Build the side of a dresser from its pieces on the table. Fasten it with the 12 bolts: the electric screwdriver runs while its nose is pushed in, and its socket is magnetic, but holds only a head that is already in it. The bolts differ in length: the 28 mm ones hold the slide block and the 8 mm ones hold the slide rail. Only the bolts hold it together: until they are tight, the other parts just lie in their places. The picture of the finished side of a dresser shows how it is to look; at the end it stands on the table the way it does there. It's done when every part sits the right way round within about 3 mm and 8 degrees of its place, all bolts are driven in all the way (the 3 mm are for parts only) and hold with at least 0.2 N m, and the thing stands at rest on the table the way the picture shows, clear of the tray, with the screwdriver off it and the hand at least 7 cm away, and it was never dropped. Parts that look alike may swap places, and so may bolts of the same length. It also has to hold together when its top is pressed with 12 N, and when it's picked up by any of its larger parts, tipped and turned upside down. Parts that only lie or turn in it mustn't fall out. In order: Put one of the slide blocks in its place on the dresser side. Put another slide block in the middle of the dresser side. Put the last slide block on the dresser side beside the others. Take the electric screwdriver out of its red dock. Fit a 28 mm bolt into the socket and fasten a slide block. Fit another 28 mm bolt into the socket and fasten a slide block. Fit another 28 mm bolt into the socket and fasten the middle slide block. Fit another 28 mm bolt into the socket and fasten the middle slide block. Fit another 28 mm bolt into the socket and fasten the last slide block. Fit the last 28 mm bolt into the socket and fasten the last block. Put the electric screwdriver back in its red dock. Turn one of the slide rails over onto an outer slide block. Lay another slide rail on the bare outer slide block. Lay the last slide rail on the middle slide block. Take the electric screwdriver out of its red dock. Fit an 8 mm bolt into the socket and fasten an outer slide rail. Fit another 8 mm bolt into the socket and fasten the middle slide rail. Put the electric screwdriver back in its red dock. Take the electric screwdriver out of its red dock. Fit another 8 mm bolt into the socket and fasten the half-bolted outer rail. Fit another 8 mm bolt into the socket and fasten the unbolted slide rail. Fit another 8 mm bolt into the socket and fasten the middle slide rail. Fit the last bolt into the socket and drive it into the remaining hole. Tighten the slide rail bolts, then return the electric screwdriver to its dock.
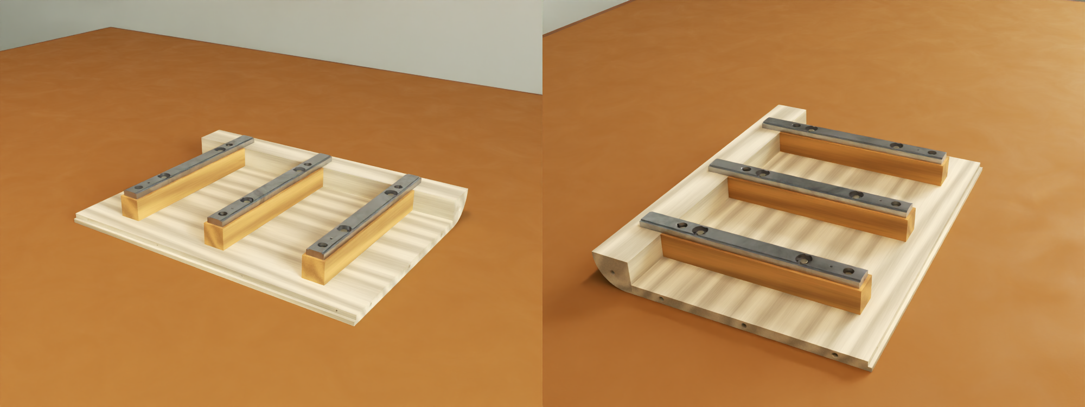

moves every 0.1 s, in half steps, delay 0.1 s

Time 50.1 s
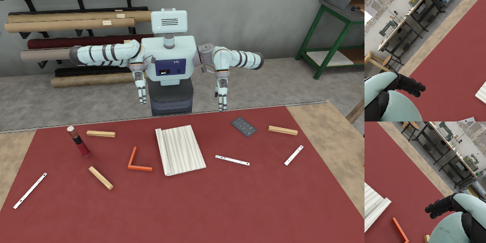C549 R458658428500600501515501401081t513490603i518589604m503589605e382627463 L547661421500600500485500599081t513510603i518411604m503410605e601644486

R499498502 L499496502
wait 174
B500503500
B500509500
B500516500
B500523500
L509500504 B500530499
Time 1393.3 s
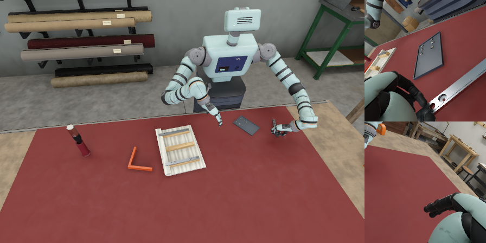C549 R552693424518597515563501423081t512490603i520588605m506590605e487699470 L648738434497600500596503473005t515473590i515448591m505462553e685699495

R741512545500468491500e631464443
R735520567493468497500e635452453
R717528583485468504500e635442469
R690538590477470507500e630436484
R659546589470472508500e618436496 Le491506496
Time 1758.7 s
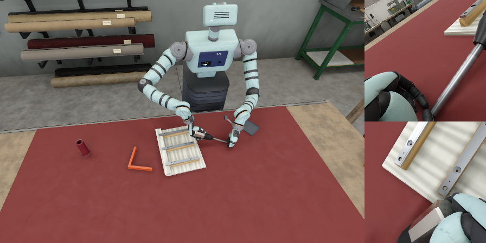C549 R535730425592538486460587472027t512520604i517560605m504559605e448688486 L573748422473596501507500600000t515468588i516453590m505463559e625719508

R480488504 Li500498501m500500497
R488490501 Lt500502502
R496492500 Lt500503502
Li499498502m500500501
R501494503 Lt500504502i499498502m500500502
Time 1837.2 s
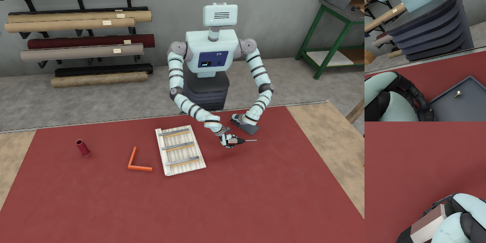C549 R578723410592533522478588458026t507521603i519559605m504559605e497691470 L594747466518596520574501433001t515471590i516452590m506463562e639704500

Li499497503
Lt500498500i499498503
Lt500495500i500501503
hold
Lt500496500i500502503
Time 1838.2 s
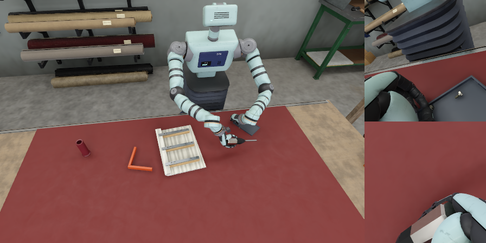C549 R578723410592533522478588458026t507521603i519559605m504559605e497691470 L594747466518596520574501433000t515465590i516455589m506463561e639704500

L499496502t500495498i500503500m500500497
hold
Lm500500497
hold
R498496504 Lm500500497
Li501503499
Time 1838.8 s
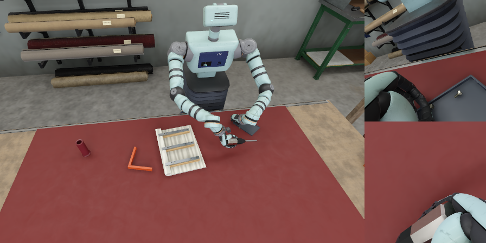C549 R578723410592533522478588458026t507521603i519559605m504559605e497691470 L594747466517596520574501433000t515464589i516455590m506463556e639704500

L500504500499500497500m500500498
L501506498m500499498
hold
L502506501
hold
hold
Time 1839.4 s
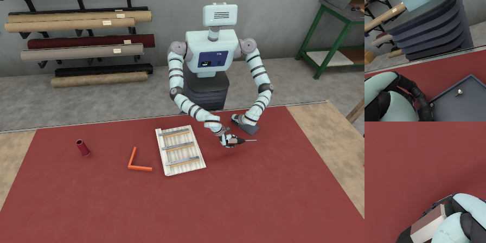C549 R578723410592533522478588458026t507521603i519559605m504559605e497691471 L594747465518596520574500433000t515464589i517455589m506462553e639704500

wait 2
L504504500
L509504500
L514506502
L517506501
L520504500
L521504498
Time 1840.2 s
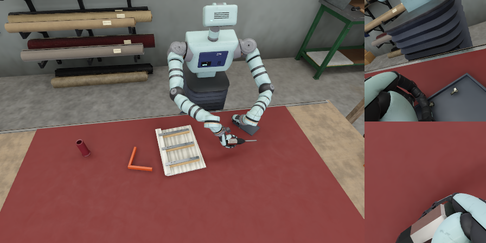C549 R578723410592533522478588458026t507521603i519559605m504559605e497691470 L596747465518596520574501433000t515464589i517455589m506462553e640704500

L516502498t500500499i500501500m500501503
L511498500t500505501i499497502m500502506
L504494502t500508502i499495502m500500506
L499488502t500508502m500500505
L496478498t500506501i499497501m500500504
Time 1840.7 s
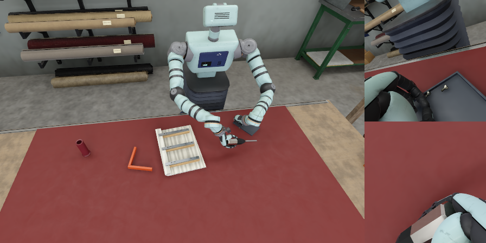C549 R579723409592533522478588458026t507521603i519559605m504559605e497691470 L599747464518596520574500433000t515467590i516452591m506464558e641703500

L492464488t500502500i499499500
L488450477
L486446472
L487454475
L490470482
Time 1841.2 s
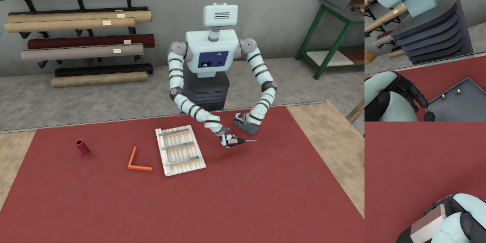C549 R578723410592533522478588458026t507521603i519559605m504559605e497691470 L597737459518596520574500433003t515472591i515450592m506464562e640695495

L494484493
hold
hold
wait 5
Rt505521494
hold
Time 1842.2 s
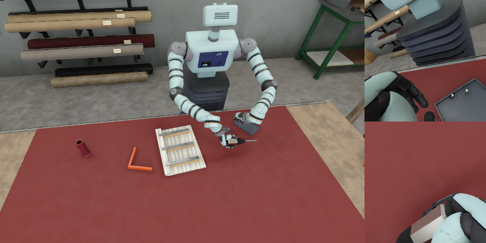C549 R578723410592533522478588458026t507521603i519559605m504559605e497691470 L595734457518596520574500433002t515472590i515450592m506464562e638692493

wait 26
Rt506521494
hold
hold
hold
hold
hold
hold
hold
hold
hold
Li500499501
Lt500504505i499494506m499499505
Lt500516512i497481513m499496521
Lt500530513i499470512m497476538
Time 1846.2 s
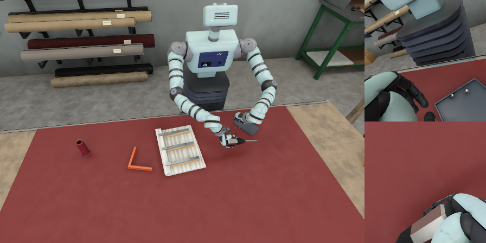C549 R578723410592533522478588458026t507521603i519559605m504559605e497691470 L595734457518596520574500433004t515473592i515448594m505464563e638692493

Lt499532508i504469505m498456536
Lt499523502i505481500m497458522
Lt498512499i504492499m501473506
Lm501484500
Li501499500
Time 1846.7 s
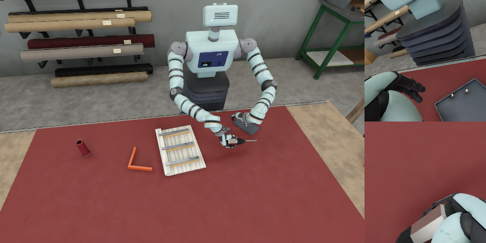C549 R578723410592533522478588458026t507521603i519559605m504559605e497691470 L595734457518596520574500433080t514509604i517412604m502420606e638692493

hold
hold
hold
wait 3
L500484504
L500470504498500499500
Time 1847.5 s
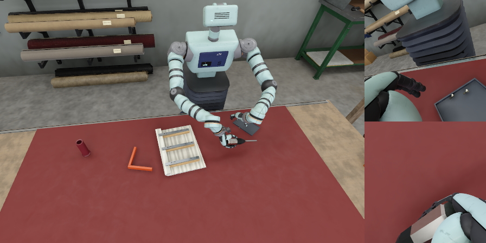C549 R578723410592533522478588458026t507521603i519559605m504559605e497691470 L595733457518596520574500433081t513510603i518412604m503411605e638692493

L504462506494502499500e515472496
L507458510490504502500
L511466514483506503500
L514478517477510503500
L516490518474512504500
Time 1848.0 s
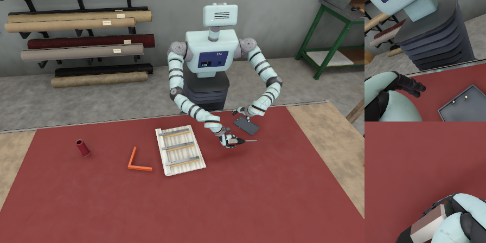C549 R578723410592533522478588458026t507521603i519559605m504559605e497691471 L597725458518598509571493430081t513510603i518412604m503411605e644687494

L516496518473514506500
L516498518473514507500
L516500518473514506500
L513508515480512504500
L511514509487510505500
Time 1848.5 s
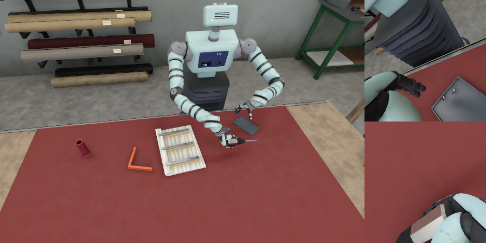C549 R579723410592533522478588458026t507521603i519559605m504559605e497691470 L602725462512598481563478425081t513510603i518412604m503411605e653694502

L506516505492506503500
L500514504e492522507
L498506504
hold
hold
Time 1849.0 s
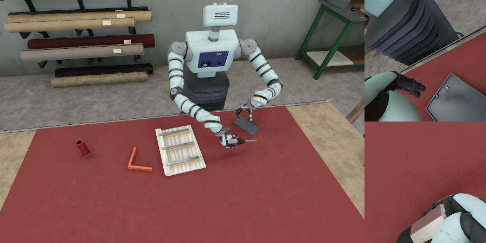C549 R579723410592533522478588458026t507521603i519559605m504559605e497691470 L603729462509597476560476424081t513510603i518412604m503411605e654699506

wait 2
L499498502
L499502502
L499510502
L498522504
L498532504
L498534504
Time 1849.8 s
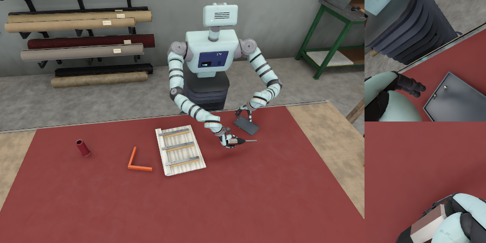C549 R578723410592533522478588458026t507521603i519559605m504559605e497691470 L603732462509597477560476424081t513510603i518412604m503411605e653702507

L498530504498500499500
L499522502
L502512501
L503504499
L504502495
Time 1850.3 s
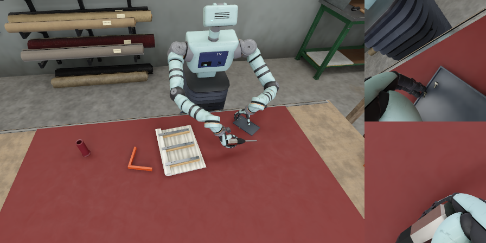C549 R579723410592533522478588458026t507521603i519559605m504559605e497691470 L603740462509597476560476424081t513510603i518412604m503411605e651707510

L506502492m501500500
L509504491e488508497
L511504490m501503501
L511504490m501506502
L514502489m501510503
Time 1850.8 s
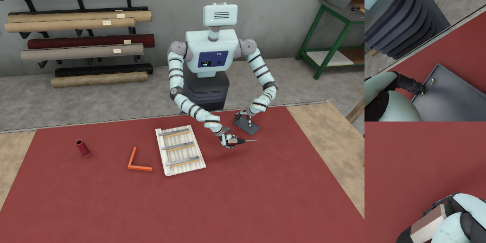C549 R578723410592533522478588458026t507521603i519559605m504559605e497691471 L604740460508597477560477424081t513510603i518412604m503403603e650707509

L514500489m501513504
L514498489m501518505
L512496488m501522505
L511486490m502525505
L510472493m502526505
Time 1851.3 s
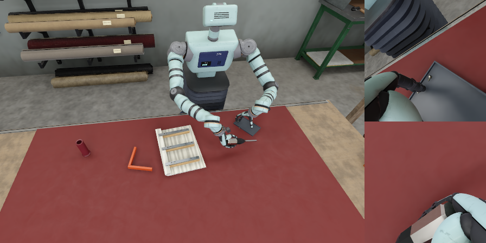C549 R578723410592533522478588458026t507521603i519559605m504559605e497691471 L607740458508597477560477424081t513511603i518412604m502398602e650706508

L503454497m501516502
L497438501m500495500
L497440503m499489499
L497454503
L497472503m499495499
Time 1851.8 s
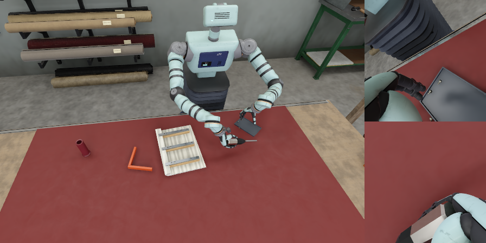C549 R579723410592533522478588458026t507521603i519559605m504559605e497691470 L608729456510597476560475424081t513510603i518412604m504416607e654697505

Lm500498499
hold
hold
hold
hold
L499496502
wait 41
L501502507500498500500
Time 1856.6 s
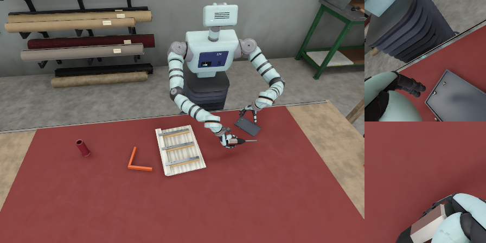C549 R579723410592533522478588458026t507521603i519559605m504559605e497691470 L608726456509597476560475424081t513510603i518412604m503411605e655695504

L505508513500494500500
L509518519500490500500e504526520
L512526527500488500500
L513532530500488500500
L511534529500488500500
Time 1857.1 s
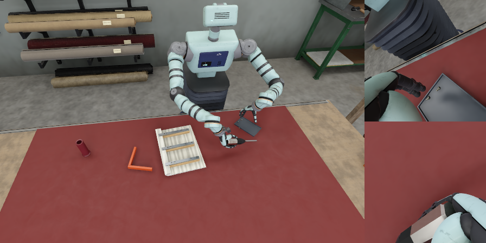C549 R579723410592533522478588458026t507521603i519559605m504559605e497691470 L610731461511597477566475429081t513510603i518412604m504411605e657700509

L507530523500492500500
L504524515500496500500
L501518507500498500500
L501512503
hold
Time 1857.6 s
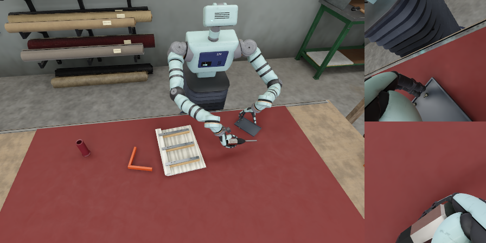C549 R579723410592533522478588458026t507521603i519559605m504559605e497691470 L612739465512597478570476433081t513510603i518412604m504411605e658706515

L499498502
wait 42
L497498503
Le490508498
L497500503
L497500503
L495500502
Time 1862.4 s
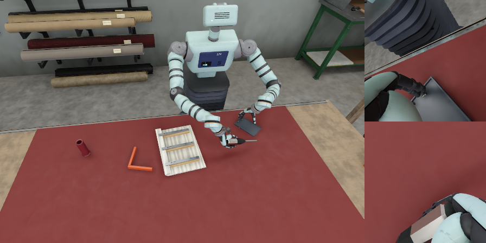C549 R579723410592533522478588458026t507521603i519559605m504559605e497691470 L612740465512597478570476433081t513510603i518412604m504411605e657708516

L497500503
L498500504
Lm500499500
L499498502i500498499m500498500
hold
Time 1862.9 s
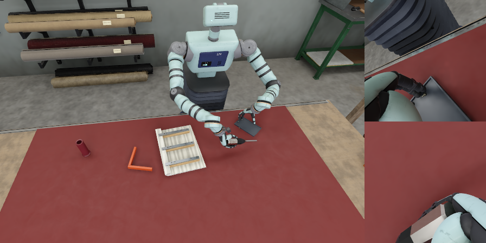C549 R579723410592533522478588458026t507521603i519559605m504559605e497691471 L611741465512597478570476433081t513510603i518412605m503412605e657708516

hold
Lm500497500
Li500497499
hold
hold
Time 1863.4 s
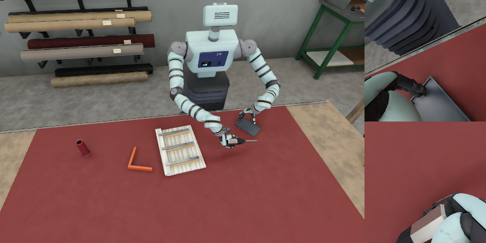C549 R579723410592533522478588458026t507521603i519559605m504559605e497691470 L611741465512597478570476433081t513510603i518413605m503412606e657708516

L498496504m500496499
hold
L497496503
hold
Lm500496499
Li500498499
Lm500495499
L499496502
L500496500i500498499
L503496499
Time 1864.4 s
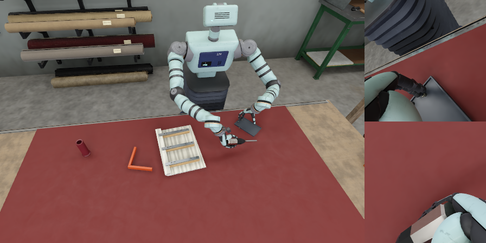C549 R579723410592533522478588458026t507521603i519559605m504559605e497691470 L612740465512597478570476433081t513510603i518413605m504410605e657708516

L503498497
L506498496
L507496494
L508496493m500502500
L507496490m500503501
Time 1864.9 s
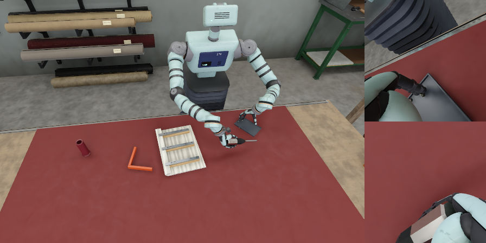C549 R579723410592533522478588458026t507521603i519559605m504559605e497691471 L613741463512597478570476433081t513510603i518414605m504407604e657707515

L508496488m500503501
L508496488
L509496491m500501500
L508498493
L508498493
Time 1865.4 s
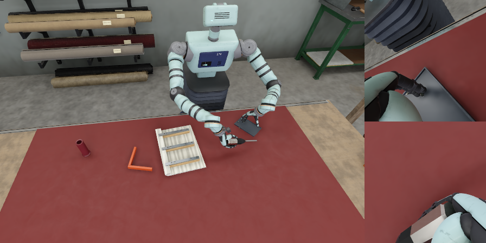C549 R579723410592533522478588458026t507521603i519559605m504559605e497691471 L616741459512597478570476433081t513510603i518414605m504410605e656706514

Rt506520494 L509496491
L510496492m500501500
L510496492
L510494492
L510494493
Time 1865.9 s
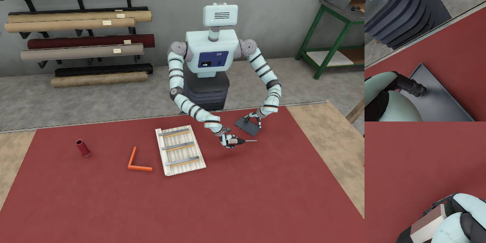C549 R579723410592533522478588458026t507521603i519559605m504559605e497691471 L619741456512597478570476433081t513510603i518414605m504410605e656705513

Rm500494498 L506496496
L503496497
hold
hold
hold
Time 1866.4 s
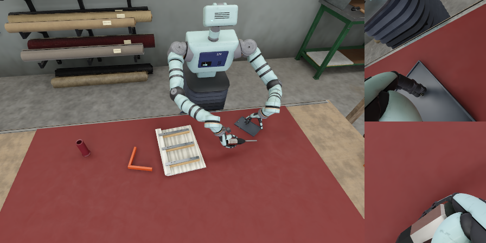C549 R579723410592533522478588458026t507521603i519559605m503559604e497691470 L620740455512597478570476433081t513510603i518414605m504410605e656705512

hold
hold
hold
Rt505520494 L497494503
L496488505
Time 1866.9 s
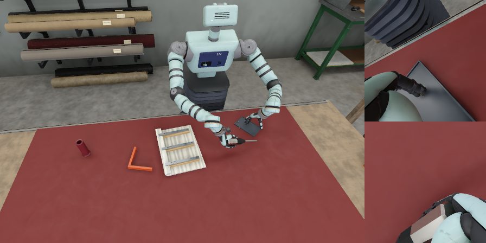C549 R579723410592533522478588458026t507521603i519559605m503559604e497691470 L620740455512597478570476433081t513510603i518414605m504410605e656705512

L493476510
L492462514
L489450515e509476491
L487446514
L490454513
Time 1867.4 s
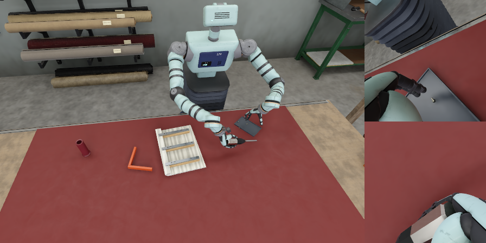C549 R579723410592533522478588458026t506521603i519559605m503559605e497691471 L618732458512597477570475433081t513510603i518414605m504410605e659701511

L491468509
L495482506
hold
hold
hold
hold
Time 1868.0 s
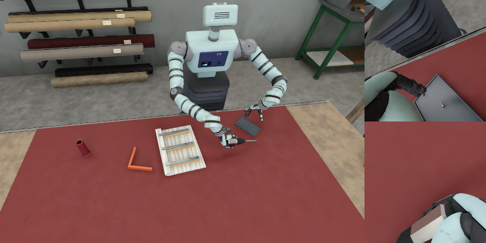C549 R579723410592533522478588458026t506521603i519559605m503559605e497691471 L617726459512597478570476433081t513510603i518414605m504410605e661696510

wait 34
Rt505520494
hold
hold
hold
hold
hold
hold
hold
hold
hold
L494502504
L489508506
L482516510
L477526512
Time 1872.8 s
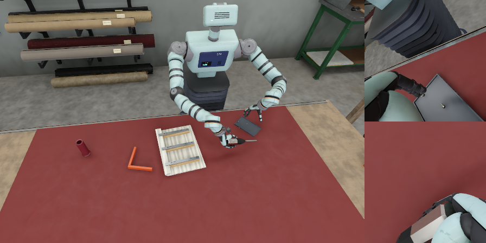C549 R579723410592533522478588458026t506521603i519559605m503559605e497691471 L616728459512597478570476433081t513510603i518414605m504410605e660697511

L476532513
L478534514
L485530513e481532507
L491522509500500500500
L496514505
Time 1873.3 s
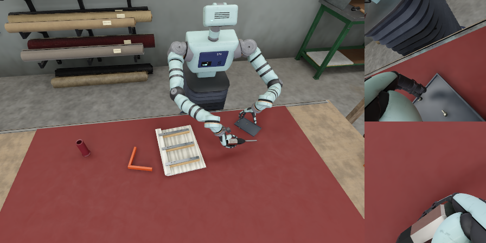C549 R579723410592533522478588458026t506521603i519559605m503559605e497691471 L611737462512597478570476433081t513510603i518414605m504410605e657705513

L497508503
hold
hold
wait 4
L501498503
hold
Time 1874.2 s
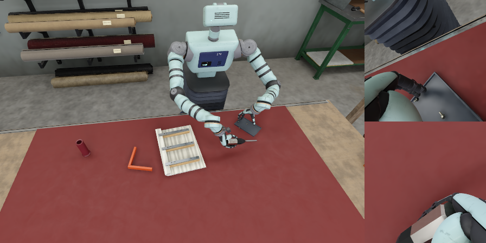C549 R579723410592533522478588458026t506521603i519559605m503559605e497691471 L610739463512597478570476433081t513510603i518414605m504410605e656707514

L500500504
L498502504
L498502504
hold
L499498502
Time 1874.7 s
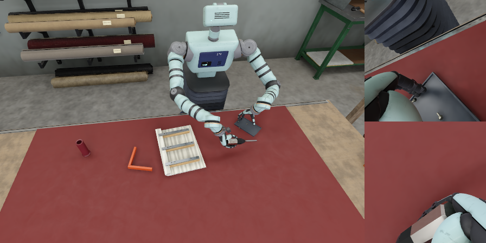C549 R579723410592533522478588458026t506521603i519559605m503559605e497691471 L610741463512597478570476433081t513510603i518414605m504411605e656708514

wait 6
L497498501
L496498500m500500501
L494498499
Rt506520494 L494498499m499499501
L493498497
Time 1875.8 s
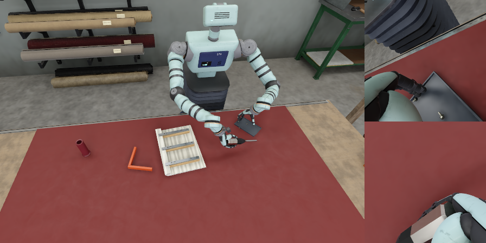C549 R579723410592533522478588458026t506521603i519559605m503559605e497691471 L610741463512597478570476433081t513510603i518414605m504411606e655708514

L493498497
L493498497m499499500
L495498498
L495498498m498498499
L495498498
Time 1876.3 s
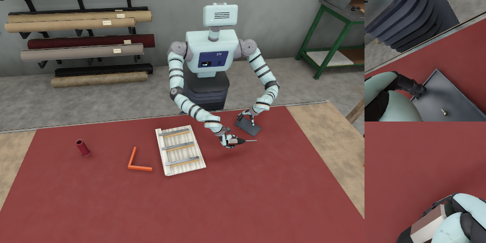C549 R579723410592533522478588458026t506521603i519559605m503559605e497691471 L609741461512597478570476433081t513510603i518414605m504411606e654707513

L497496497
L497496497
Lm500499500
L497498501m501501500
L499498502
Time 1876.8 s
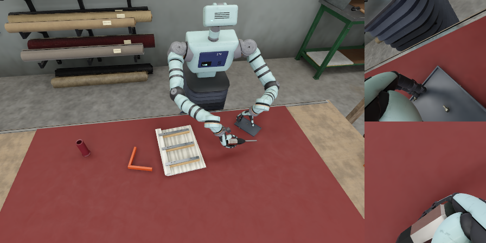C549 R579723410592533522478588458026t506521603i519559605m503559604e497691471 L608741460512597478570476433081t513510603i518414605m502409605e653707512

Lm501501500
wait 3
L499496502m501501500
L501492503
L502488505500498500500
L505482509500492500500
L504478515500484500500m499499500
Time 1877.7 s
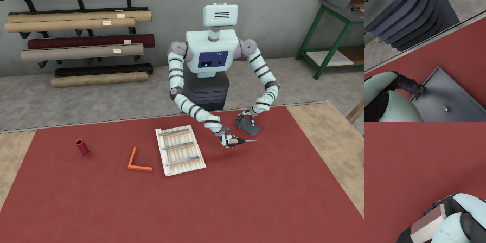C549 R579723410592533522478588458026t506521603i519559605m503559605e497691471 L608740460512597478570476433081t513510603i518414605m504411605e654707512

L504474521500476500500e516498514
L505470524500470500500
L503470523500466500500
L502474521500470500500
L502480516502480501500
